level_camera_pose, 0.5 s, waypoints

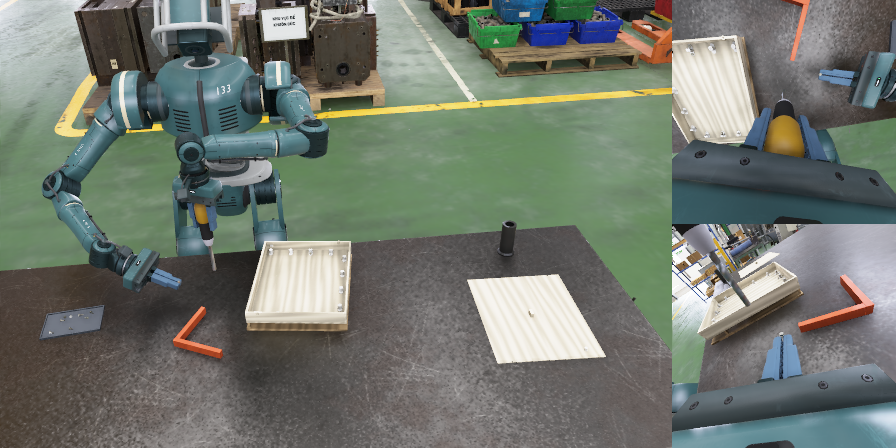R -464 968 1216, 91 35 -21, -28 18 -94, 2. L -362 796 1236, 1 100 1, -94 0 35, 36. Base. Camera 1035, -2 55 84, 100 4 0
R384742554591535479472518406002 L410699559501600501406500535036 B500500500

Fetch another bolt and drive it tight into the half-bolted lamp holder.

R397743555594526479478500402000 L400701553500600500406500535000
